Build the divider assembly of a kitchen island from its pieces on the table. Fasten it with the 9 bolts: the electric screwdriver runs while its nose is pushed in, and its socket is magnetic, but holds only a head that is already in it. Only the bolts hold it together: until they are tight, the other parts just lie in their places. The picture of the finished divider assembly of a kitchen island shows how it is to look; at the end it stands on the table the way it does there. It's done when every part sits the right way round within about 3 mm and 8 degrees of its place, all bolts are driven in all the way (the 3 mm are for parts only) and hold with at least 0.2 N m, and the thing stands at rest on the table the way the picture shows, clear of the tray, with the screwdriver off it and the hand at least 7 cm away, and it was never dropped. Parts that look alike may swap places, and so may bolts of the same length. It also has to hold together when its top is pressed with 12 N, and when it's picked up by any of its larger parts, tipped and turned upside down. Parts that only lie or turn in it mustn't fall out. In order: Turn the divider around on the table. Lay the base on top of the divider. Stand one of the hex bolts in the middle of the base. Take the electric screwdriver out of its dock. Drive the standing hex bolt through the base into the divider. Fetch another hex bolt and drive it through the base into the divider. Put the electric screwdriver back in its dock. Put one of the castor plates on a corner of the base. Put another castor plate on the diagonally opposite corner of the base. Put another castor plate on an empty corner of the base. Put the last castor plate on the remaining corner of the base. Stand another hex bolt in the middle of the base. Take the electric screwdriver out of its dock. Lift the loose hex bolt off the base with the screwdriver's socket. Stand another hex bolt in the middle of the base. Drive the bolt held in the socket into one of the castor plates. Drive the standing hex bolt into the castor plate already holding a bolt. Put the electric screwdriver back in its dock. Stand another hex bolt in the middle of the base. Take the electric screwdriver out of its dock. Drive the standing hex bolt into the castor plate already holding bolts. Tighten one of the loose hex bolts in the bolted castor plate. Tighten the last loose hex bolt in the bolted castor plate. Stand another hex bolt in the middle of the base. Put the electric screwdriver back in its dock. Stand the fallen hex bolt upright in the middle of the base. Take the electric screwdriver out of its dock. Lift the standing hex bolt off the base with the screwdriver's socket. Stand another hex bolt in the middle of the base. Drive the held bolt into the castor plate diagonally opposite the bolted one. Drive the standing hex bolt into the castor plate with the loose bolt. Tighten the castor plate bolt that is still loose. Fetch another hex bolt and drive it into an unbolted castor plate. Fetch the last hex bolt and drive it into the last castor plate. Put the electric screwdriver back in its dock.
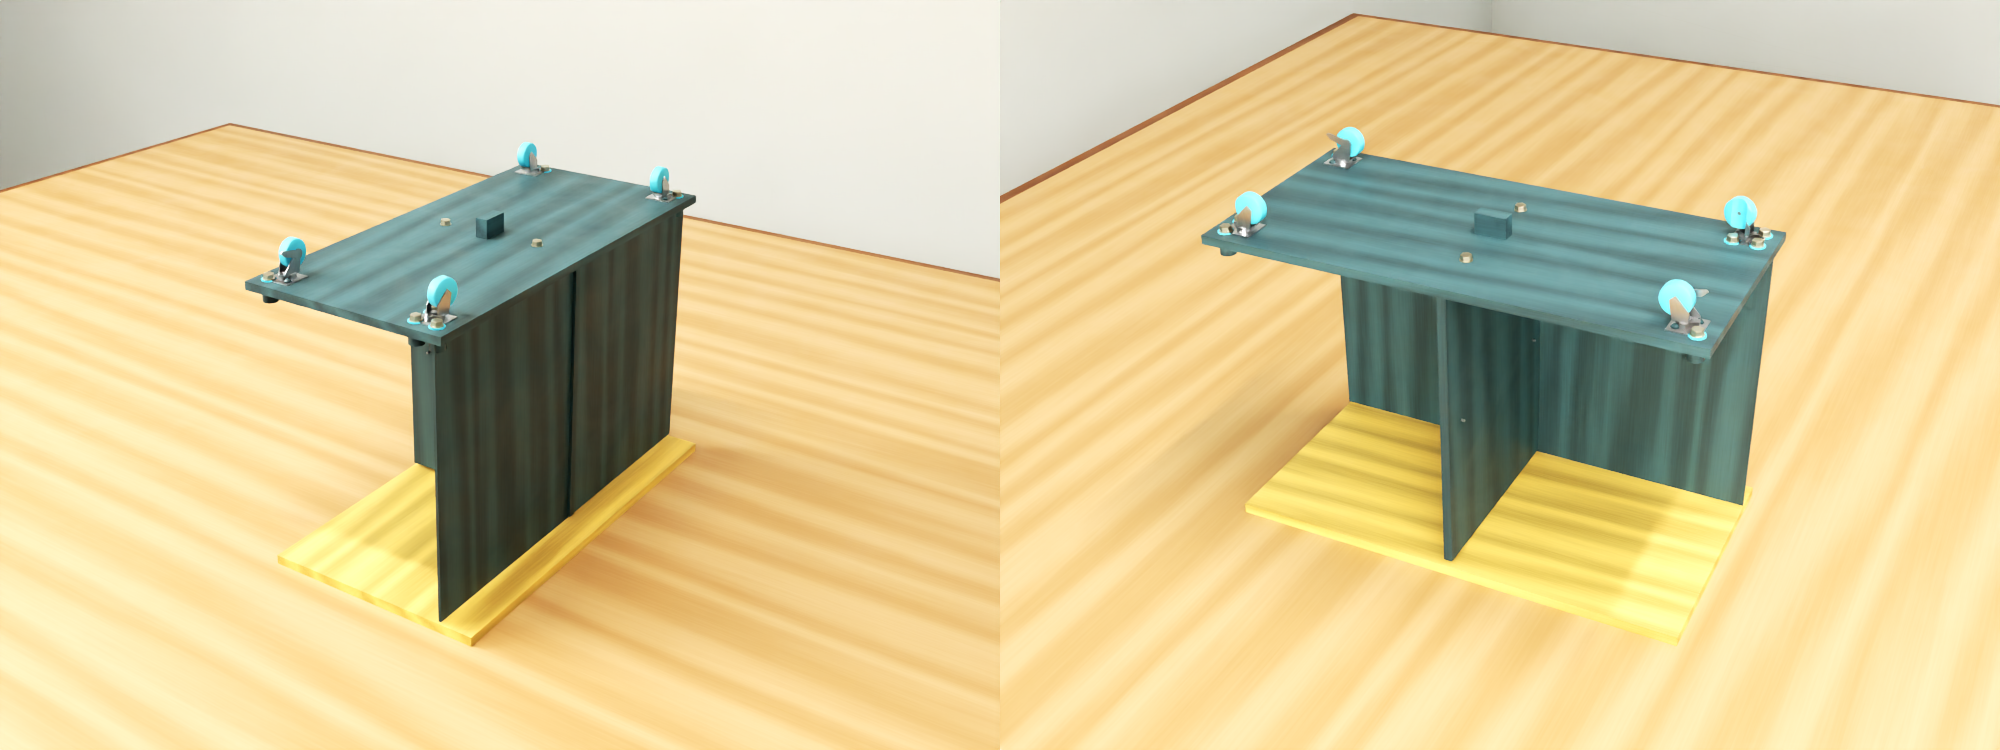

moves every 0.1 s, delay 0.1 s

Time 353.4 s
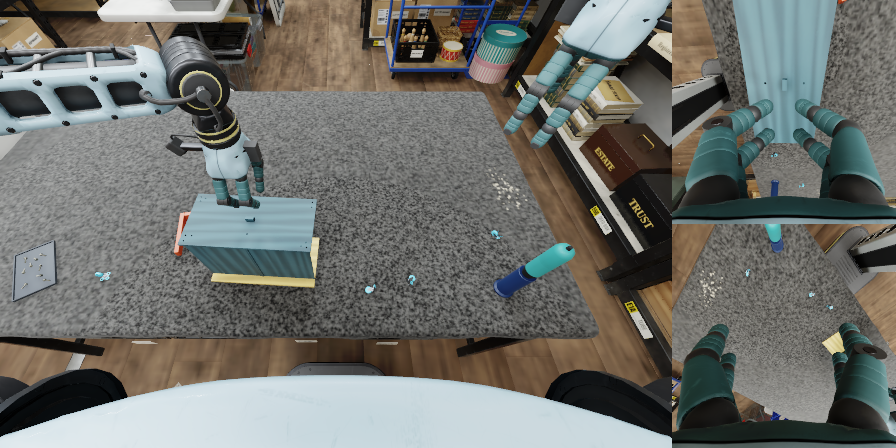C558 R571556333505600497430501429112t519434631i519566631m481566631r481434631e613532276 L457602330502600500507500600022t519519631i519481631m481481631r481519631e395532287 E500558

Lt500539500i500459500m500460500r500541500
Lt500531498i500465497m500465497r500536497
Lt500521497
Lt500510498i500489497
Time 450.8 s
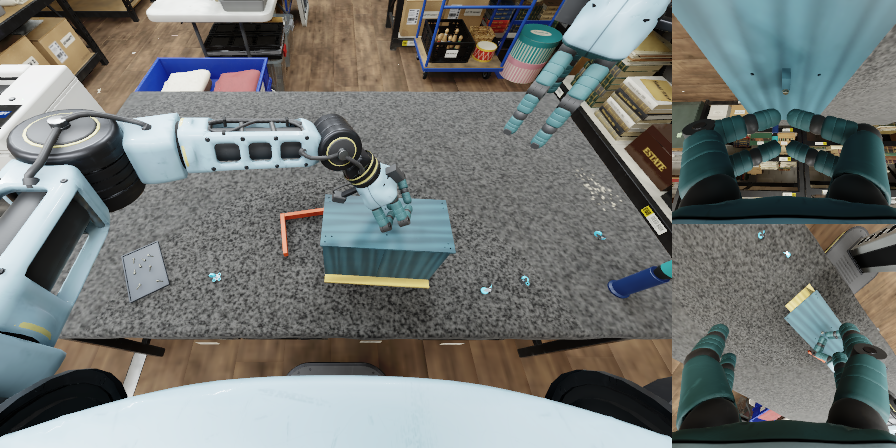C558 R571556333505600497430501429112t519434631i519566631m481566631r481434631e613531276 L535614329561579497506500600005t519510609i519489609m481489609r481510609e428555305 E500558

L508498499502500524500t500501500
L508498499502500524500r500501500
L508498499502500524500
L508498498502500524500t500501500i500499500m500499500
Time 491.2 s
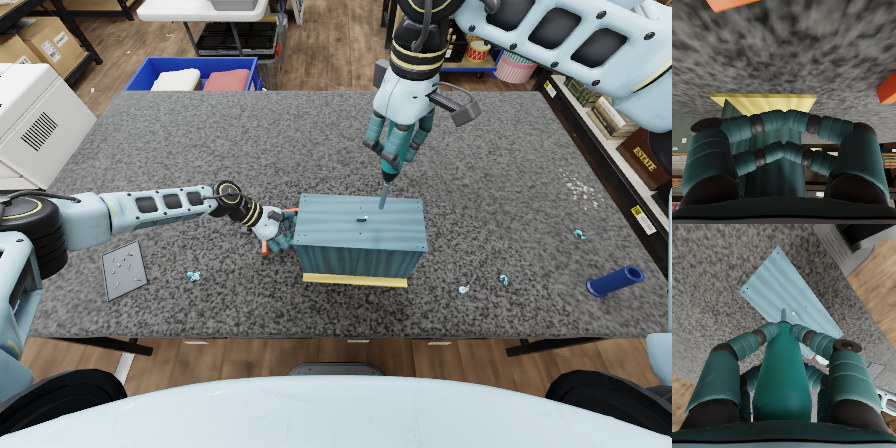C558 R521574331505600497430501429009t521488629i519513629m481508628r481491628e589537298 L478660337568573497505500600000t519507608i519495607m481494608r481506608e401571289 E500558

L545513497
L539511496
L532509496
L522506497
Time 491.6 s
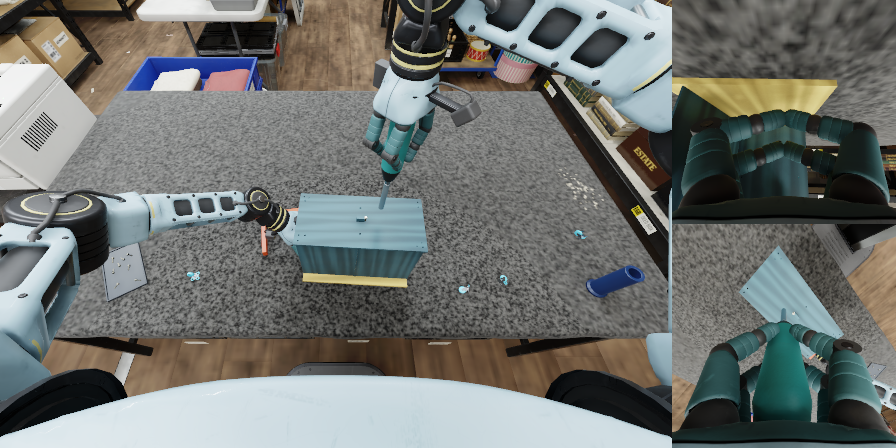C558 R521574331505600497430501429009t521488629i519513629m481508628r481491628e589537298 L492664336568573497505500600000t519507608i519495607m481494608r481506608e411575294 E500558

hold
hold
hold
hold
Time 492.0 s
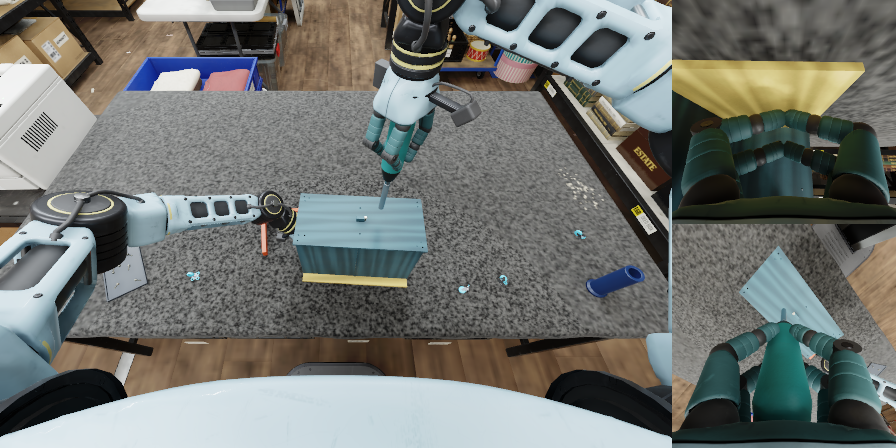C558 R521574331505600497430501429009t521488629i519513629m481508628r481491628e588537298 L497666336568574497505499600000t519507608i519495607m481494608r481506608e415577295 E500558

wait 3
R499499499
R495503499
R490508500
R487510501
R487509502500499500500
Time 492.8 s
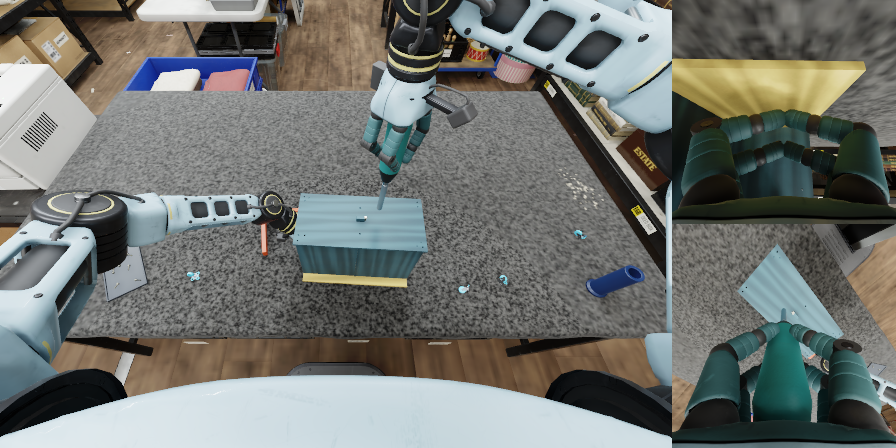C558 R520576331505600497430501429009t521488629i519513629m481508628r481491628e588537299 L497666336568574497505499600000t519507608i519495607m481494608r481506608e415577295 E500558

R491506501
hold
R498500498500500500500
hold
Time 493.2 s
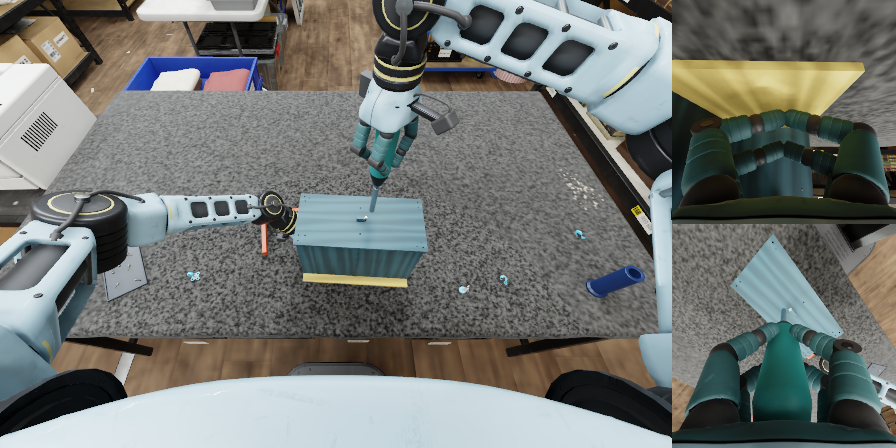C558 R517579332505600497430501428009t521488629i519513629m481508628r481491628e585538300 L498666336568574497505499600000t519507608i519495607m481494608r481506608e415577295 E500558

hold
R500498499
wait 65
R497499495
R493500491
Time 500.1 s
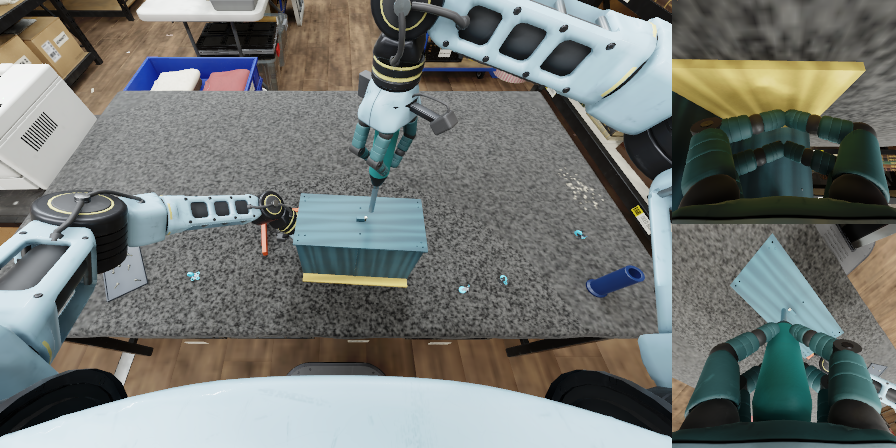C558 R516579332505600496430501428009t521488629i519513629m481508628r481491628e585538300 L497666336568574497505499600000t519507608i519495607m481494608r481506608e415577295 E500558

R492501491
R493503493
hold
R499501497
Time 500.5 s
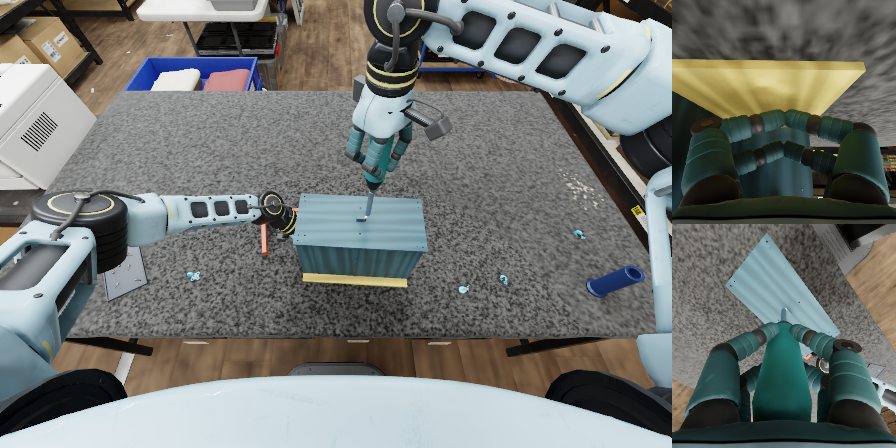C558 R514579330505600497430501428009t521488629i519513629m481508628r481491628e584539301 L497666336568574497505499600000t519507608i519495607m481494608r481506608e415577295 E500558

hold
hold
hold
hold
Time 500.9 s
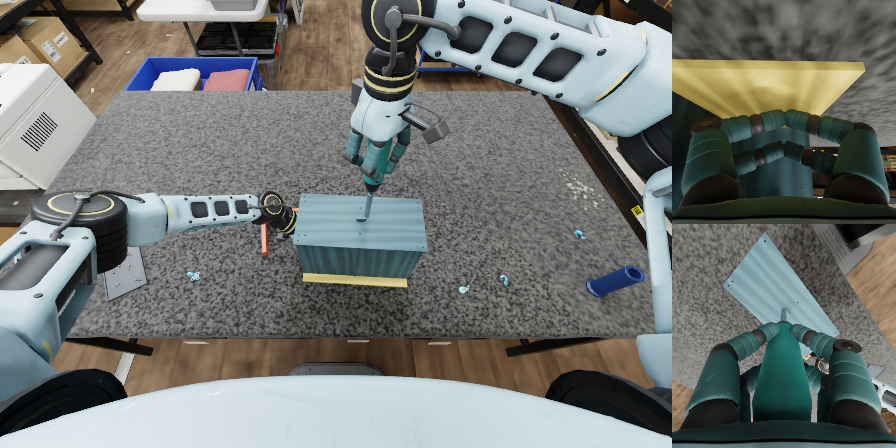C558 R514580329505600497430501428009t521488629i519513629m481508628r481491628e584539301 L497666336568574497505499600000t519507608i519495607m481494608r481506608e415577295 E500558

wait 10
R500499499
R501500499
hold
R501500498
hold
hold
